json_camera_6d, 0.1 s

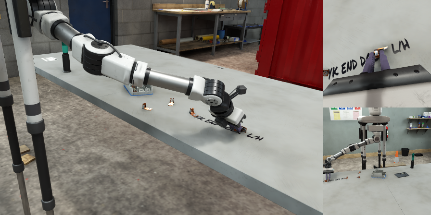R 263 68 999, 49 51 71, 65 33 -68, 16. Base. Camera 1210, 4 -92 -38
{"arm": {"position": [0.263, 0.068, 0.999], "rotation": [0.578, -0.799, 0.169, 0.652, 0.327, -0.684], "gripper": 0.016}, "base": [0.000, 0.000, 0.000]}

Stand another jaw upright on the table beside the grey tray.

{"arm": {"position": [0.263, 0.068, 0.999], "rotation": [0.578, -0.798, 0.170, 0.652, 0.326, -0.684], "gripper": 0.000}, "base": [0.000, 0.000, 0.000]}
